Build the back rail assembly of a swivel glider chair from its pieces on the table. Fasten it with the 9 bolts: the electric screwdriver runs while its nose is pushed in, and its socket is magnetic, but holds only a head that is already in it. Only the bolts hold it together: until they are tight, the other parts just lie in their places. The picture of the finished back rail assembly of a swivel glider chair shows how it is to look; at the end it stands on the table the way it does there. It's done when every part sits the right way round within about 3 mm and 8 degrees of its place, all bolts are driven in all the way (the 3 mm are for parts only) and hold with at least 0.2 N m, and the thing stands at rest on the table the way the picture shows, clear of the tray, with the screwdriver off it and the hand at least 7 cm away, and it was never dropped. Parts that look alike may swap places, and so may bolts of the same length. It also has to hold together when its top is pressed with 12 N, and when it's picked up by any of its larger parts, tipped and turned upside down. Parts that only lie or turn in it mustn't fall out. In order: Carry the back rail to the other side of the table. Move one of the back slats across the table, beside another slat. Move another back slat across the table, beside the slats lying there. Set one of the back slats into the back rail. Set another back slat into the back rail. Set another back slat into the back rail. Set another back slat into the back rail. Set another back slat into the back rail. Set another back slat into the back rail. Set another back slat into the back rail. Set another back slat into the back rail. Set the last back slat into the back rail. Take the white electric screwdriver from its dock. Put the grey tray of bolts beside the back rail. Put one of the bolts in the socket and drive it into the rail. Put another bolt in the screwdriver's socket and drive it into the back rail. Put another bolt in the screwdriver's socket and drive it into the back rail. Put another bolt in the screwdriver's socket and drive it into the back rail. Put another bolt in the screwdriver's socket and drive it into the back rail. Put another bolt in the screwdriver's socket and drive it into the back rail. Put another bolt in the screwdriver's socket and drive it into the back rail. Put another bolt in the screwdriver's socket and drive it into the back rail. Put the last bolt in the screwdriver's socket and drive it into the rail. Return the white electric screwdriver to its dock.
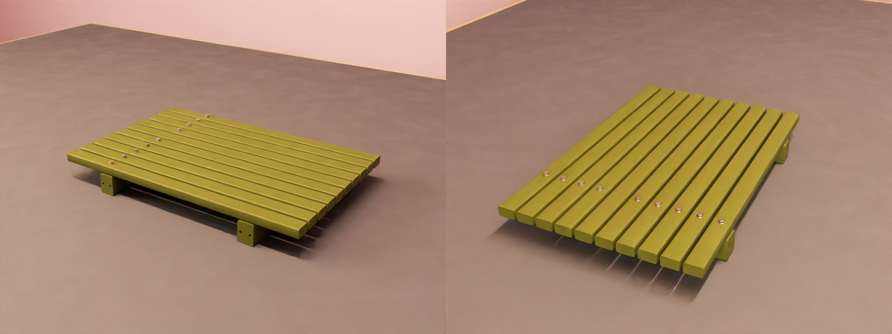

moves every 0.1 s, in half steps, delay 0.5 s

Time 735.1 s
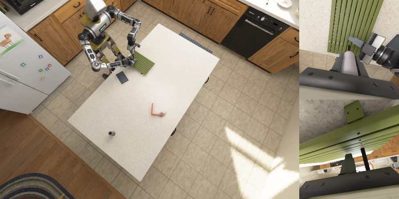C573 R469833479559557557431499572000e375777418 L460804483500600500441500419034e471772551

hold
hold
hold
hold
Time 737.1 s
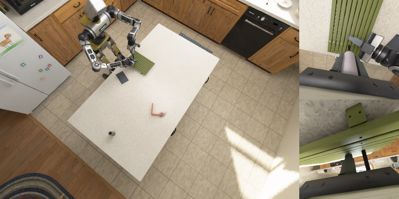C573 R469834478559557557431499572000e375778419 L460803483500600500441500419034e472770551

L500498500
hold
hold
R499504499 L500496500e501492501
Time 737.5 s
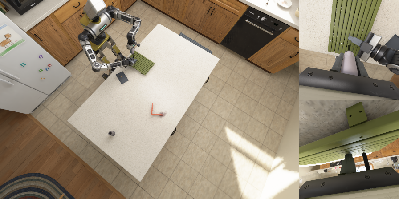C573 R470834478559557557431500572000e375778419 L460801483500600500441500419034e472766551

R499500499 L501492501
R494490494499500501514 L503480503e503474503
R485466484500500500510 L503462503e504454504
R469450468497498500500 L500450500e501442501
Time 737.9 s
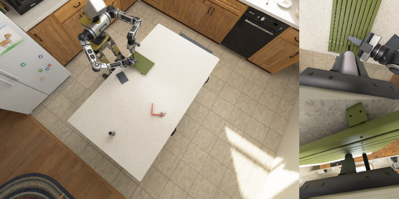C573 R470834478559557557431500572000e375778419 L460801483500600500441500419034e472766551

R457452447490494504500 L500446492e496436493
R453464431479490507500 L500444483e489430489
R449486419467484509500 L500444480501500501500e483432486
R450496412459478512500 L499440479e482436484
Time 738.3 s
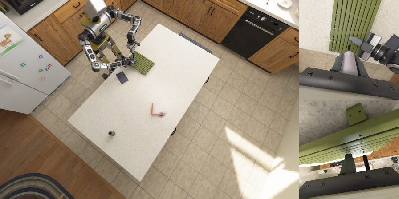C573 R468831477559557557431500572012e373775417 L460797483500600500441500419034e473760552

R450506409456476515500 L497448480
R452512407457474516500 L499462484
R453514403459472518500 L500470489
R453514403460472519500 L502478493
